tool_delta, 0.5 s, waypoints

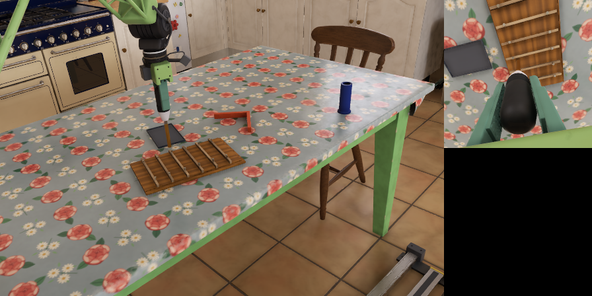R -202 450 1041, 0 100 0, 44 0 -90, 36. Base. Camera 633, -4 50 87, 100 7 0

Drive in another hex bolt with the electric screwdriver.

R500500499500500500464 B500500500
